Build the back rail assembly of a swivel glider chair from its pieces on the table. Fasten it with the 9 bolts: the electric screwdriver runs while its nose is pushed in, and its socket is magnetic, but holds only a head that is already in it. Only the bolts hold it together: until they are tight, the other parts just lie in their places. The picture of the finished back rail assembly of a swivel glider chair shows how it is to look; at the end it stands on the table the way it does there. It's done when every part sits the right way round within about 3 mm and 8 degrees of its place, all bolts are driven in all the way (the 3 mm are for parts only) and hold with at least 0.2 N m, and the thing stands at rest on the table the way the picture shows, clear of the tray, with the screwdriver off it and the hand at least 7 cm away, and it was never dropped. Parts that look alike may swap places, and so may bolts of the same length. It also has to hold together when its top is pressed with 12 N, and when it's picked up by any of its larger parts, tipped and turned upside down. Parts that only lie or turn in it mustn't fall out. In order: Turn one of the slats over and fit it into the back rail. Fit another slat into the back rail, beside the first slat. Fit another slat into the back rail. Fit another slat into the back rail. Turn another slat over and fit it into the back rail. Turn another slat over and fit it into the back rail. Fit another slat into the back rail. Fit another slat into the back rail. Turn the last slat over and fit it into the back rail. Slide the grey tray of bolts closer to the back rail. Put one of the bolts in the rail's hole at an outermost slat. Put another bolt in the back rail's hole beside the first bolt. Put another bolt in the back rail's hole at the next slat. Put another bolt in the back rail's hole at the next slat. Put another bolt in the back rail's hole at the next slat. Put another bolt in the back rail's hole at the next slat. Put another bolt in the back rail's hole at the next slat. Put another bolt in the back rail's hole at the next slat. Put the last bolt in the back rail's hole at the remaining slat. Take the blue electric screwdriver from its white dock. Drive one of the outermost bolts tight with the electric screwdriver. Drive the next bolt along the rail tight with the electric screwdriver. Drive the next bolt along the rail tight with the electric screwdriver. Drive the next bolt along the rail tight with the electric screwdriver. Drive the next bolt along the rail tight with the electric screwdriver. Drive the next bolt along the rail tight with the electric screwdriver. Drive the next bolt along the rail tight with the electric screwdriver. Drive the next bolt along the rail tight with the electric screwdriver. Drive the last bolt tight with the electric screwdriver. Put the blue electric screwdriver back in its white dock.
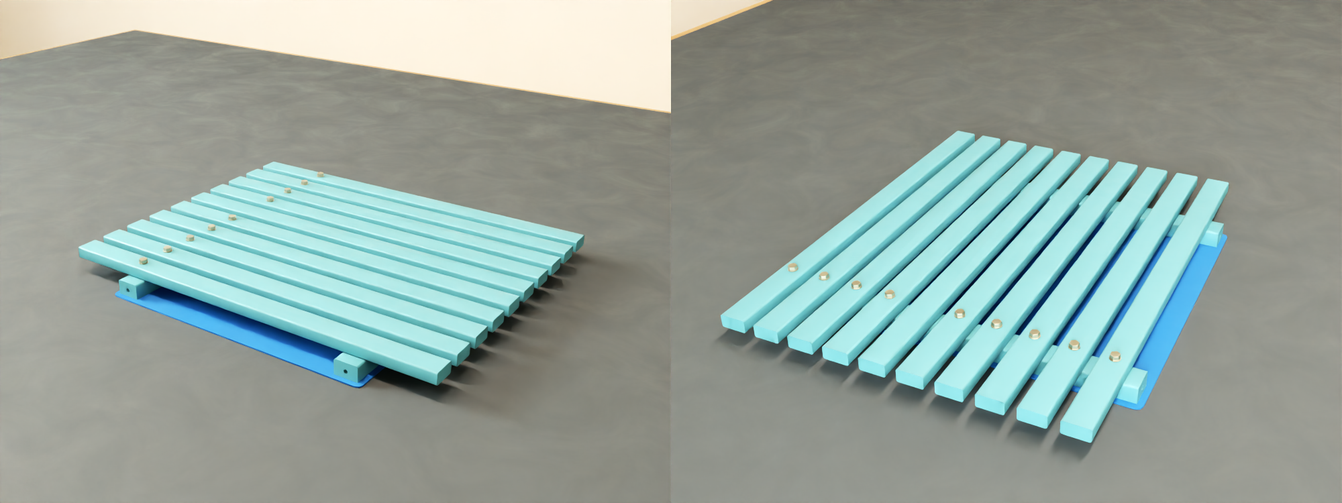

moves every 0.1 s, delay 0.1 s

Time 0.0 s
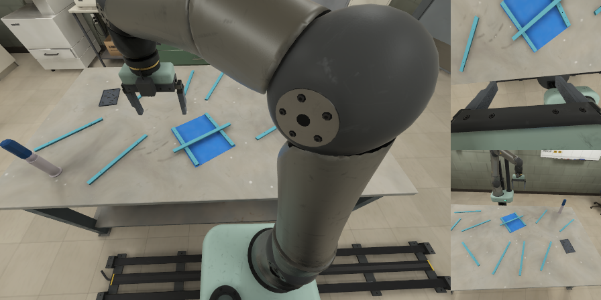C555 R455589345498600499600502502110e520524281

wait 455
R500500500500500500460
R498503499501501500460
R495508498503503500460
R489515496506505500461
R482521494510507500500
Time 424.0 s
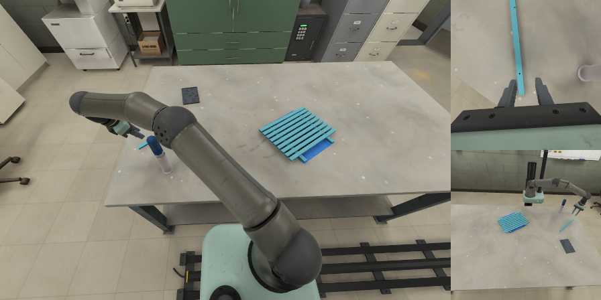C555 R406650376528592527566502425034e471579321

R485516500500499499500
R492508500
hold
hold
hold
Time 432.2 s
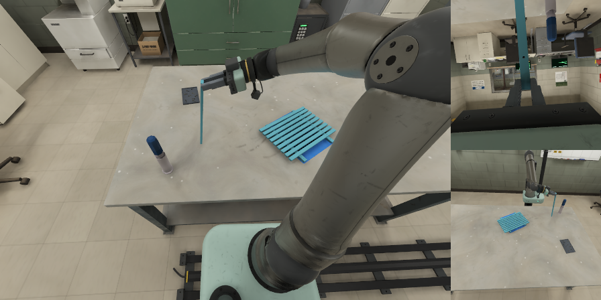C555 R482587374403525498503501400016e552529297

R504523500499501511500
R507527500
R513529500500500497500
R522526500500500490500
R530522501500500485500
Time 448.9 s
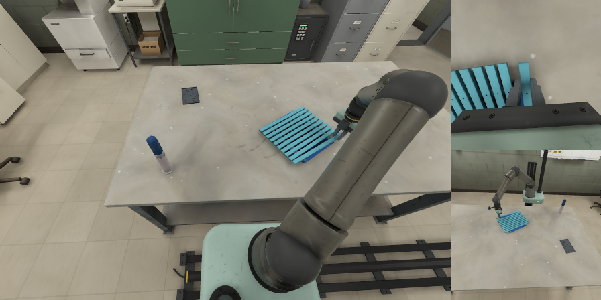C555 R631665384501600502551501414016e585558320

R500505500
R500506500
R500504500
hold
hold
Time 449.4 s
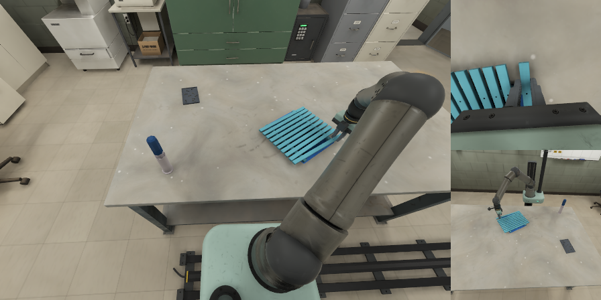C555 R631667384501600501551501414016e585559321

hold
hold
hold
hold
hold
hold
hold
hold
hold
hold
hold
hold
hold
hold
hold
hold
hold
hold
hold
hold
hold
hold
hold
hold
hold
hold
hold
hold
hold
hold
hold
hold
hold
hold
hold
hold
hold
hold
hold
hold
hold
hold
hold
hold
hold
hold
hold
hold
hold
hold
hold
hold
hold
hold
hold
R501500501
hold
hold
hold
R501500500
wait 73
R500500500500500500515
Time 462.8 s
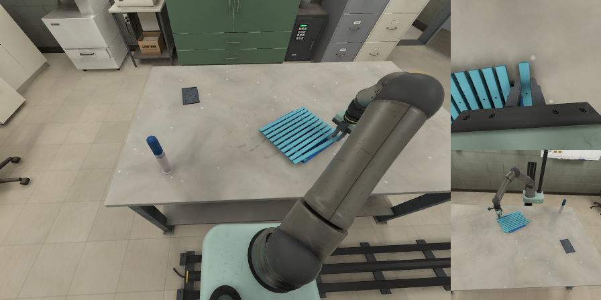C555 R631667384501600502551501414016e585559321

R500500500500500500505
hold
hold
R500500500504500502500
R500498500510500505500
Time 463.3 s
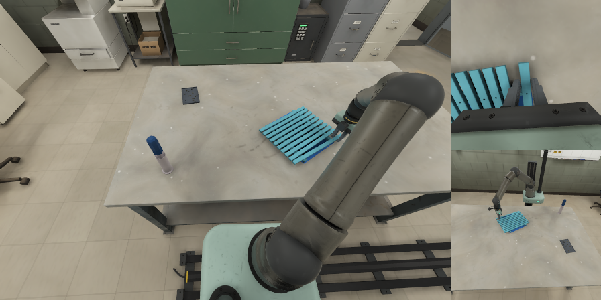C555 R631667384501600502551501414021e585559321

R501497500513500508500
R500497501515500509500
R499497501512500507500
R498498502
R497500505
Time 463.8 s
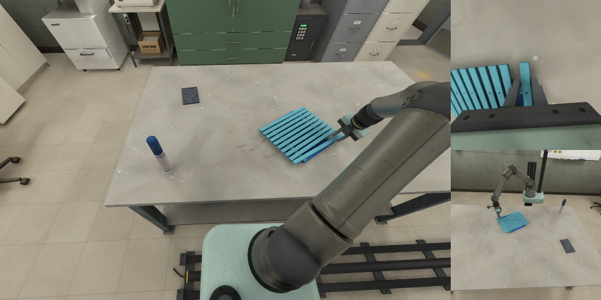C555 R631665384489597523549526417021e594557310

R497501505
R497500504
R497500504
R498500503
hold
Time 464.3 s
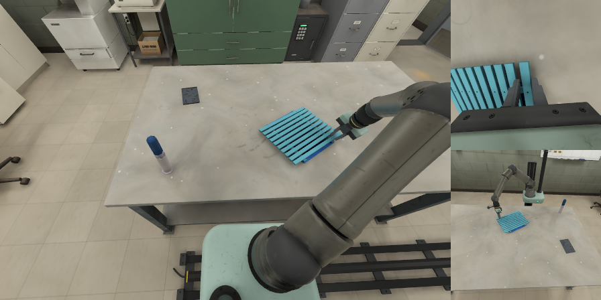C555 R629665387489596524549526417021e593557311

hold
hold
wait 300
R500495500
R500488499
R495478501
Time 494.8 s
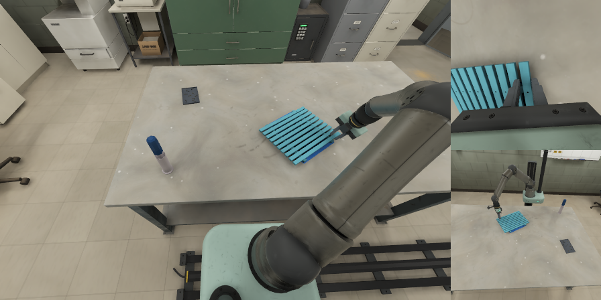C555 R629665387488596524549526417021e593557311

R486470505500499499479e487483492
R473472510501498498500
R462485514501496497500
R454496518500494496500
R451500519500494495500
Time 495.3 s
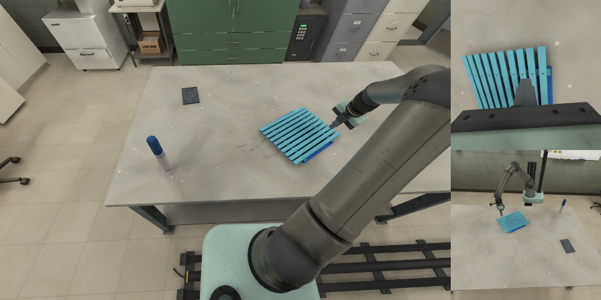C555 R618653391491596525552526419000e585549309

R451501519501494495500
R452502518501494495500
R451502518501494496500
R451502519502494496500
R450502520502494495500
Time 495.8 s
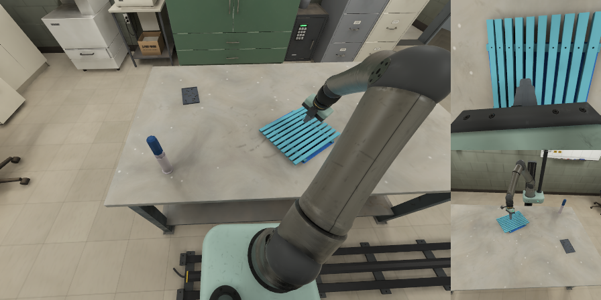C555 R591653401496597525563522426000e570545315

R450501519502493495500
R450502519502493495500
R451502519502494496500
R451502519502494496500
R452501519502494495500
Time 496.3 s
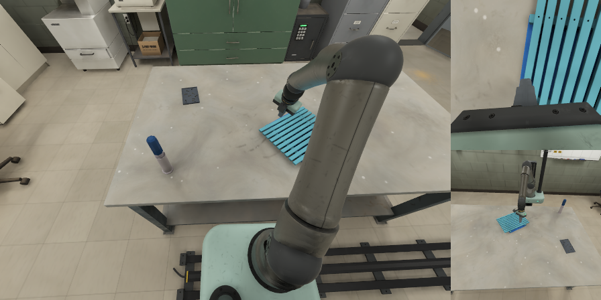C555 R564654412502596529574518435000e554544322

R451501520502494495500
R450502520503493496500e472508511
R450503519503493496500
R450502519503494496500
R449502519503494496500
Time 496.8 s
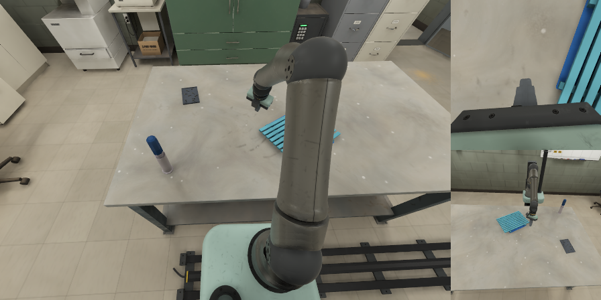C555 R536655422506594533583514445000e537548329

R450502517503493496500
R451501517503493496500
R451500519504493496500
R451501520504493496500
R450502519504493496500e474519509
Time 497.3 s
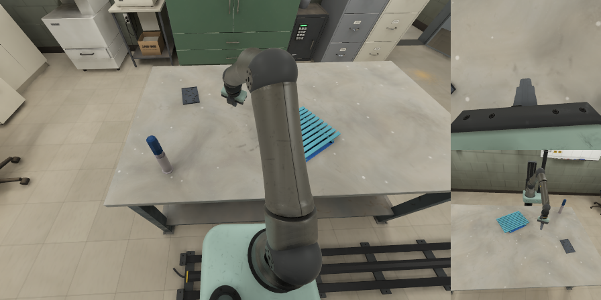C555 R509656433508592539590510457000e520555334

R451502519504493496500
R451502519504493496500
R449502519504493497500
R449501519504493497500
R450501519505493497500
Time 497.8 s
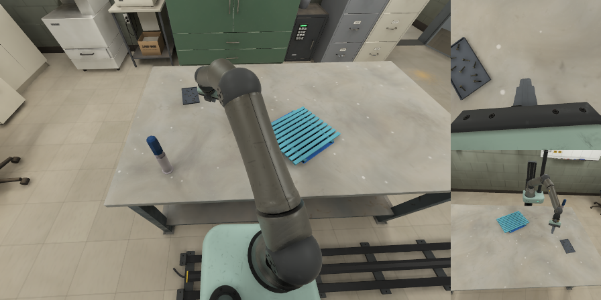C555 R481657443509588547595506470000e505568338

R450502519505493497500
R453502518504493497500
R457502517504494497500
R467501514504495498500
R476501510503496499500
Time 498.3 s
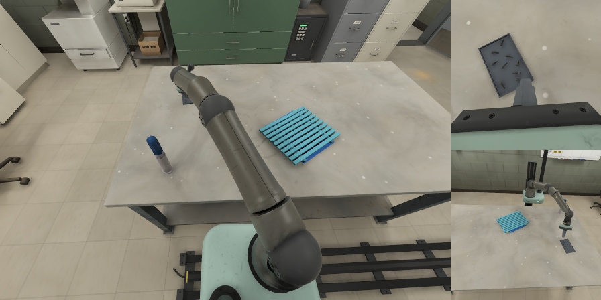C555 R455658453508584554598502482000e492591343

R488500506
R495501502
hold
hold
hold
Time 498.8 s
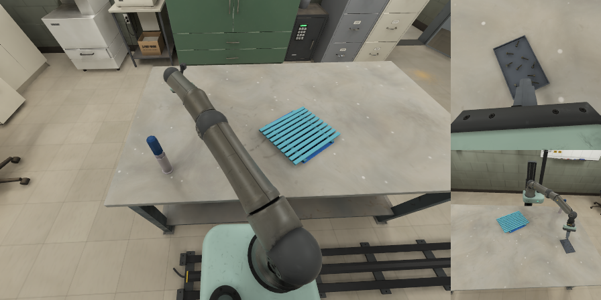C555 R449658455507582556599501486000e489602344

hold
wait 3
R499506500
R498514499
R498520499
R499520500
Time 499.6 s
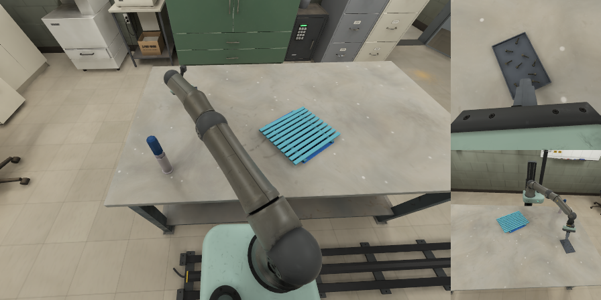C555 R448662455507582556599501486000e489604344

R500517500
R501512498
R503506496
R505502494
R508502491
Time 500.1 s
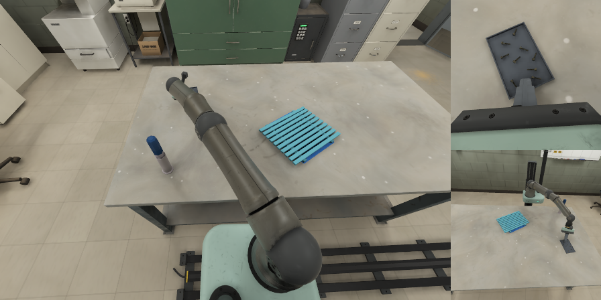C555 R448669454507582557599502486000e488604344

R511502488
R514503483
R518504478
R520505474
R521506473
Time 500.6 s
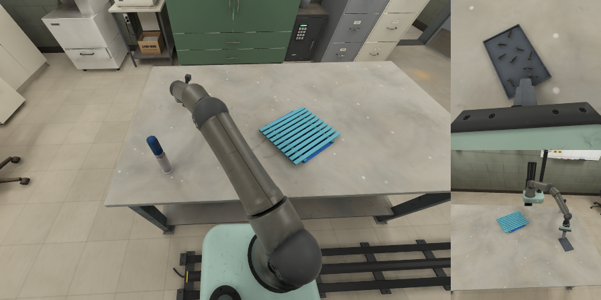C555 R454668448505581559599503487000e489588340

R519507473
R517500478
R517500478
R517499479
R517499479
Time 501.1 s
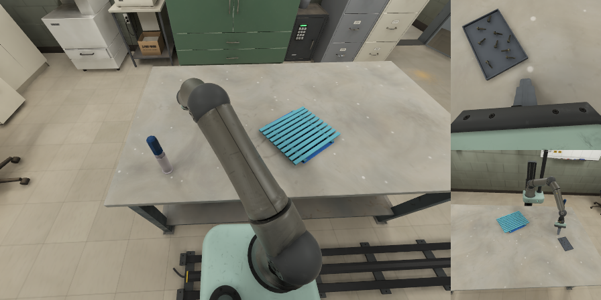C555 R464669435507582556599501486000e489573333

R515499480
R516500480
R516501480e502485489
R516501480
R517501480
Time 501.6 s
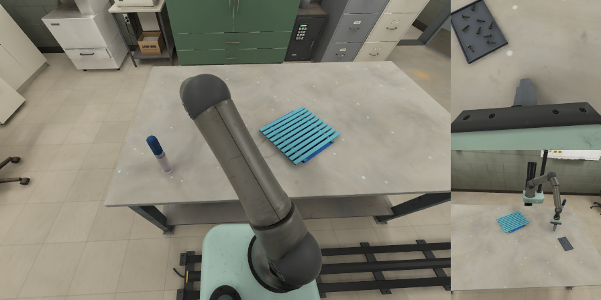C555 R472669424507582557599502486000e489563326

R516501479
R516501479
R517501479
R517501479
R518501479
